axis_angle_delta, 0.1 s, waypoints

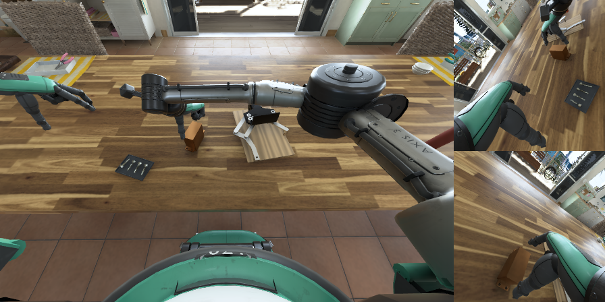R 507 122 114, 1 0 -100, 95 -33 1, 96, tips 15 -11 123, 23 101 126, 7 105 126, -10 40 66, -22 39 59. L 468 453 193, 0 1 -100, -71 71 1, 96, tips 15 11 123, 24 -105 125, 7 -104 126, -10 -41 66, -21 -39 59. Base. Head -1 49. Camera 137 -1 506, 54 -1 -84, -1 -100 0

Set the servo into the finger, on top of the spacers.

right position: 0.0 0.0 -3.5; thumb: 0.0 0.0 -0.1; index: 0.0 0.4 -0.1; middle: 0.0 -0.1 0.0; ring: 0.0 0.0 0.0; little: 0.0 0.0 0.0
left position: 0.0 0.0 0.0; rotation: 0.24 -0.96 0.14 0.2; thumb: 0.0 0.0 0.0; index: 0.0 -0.1 0.0; middle: 0.1 -0.1 0.0; ring: 0.0 0.0 0.0; little: 0.0 0.0 -0.1
base: 0.0 -0.1 0.0
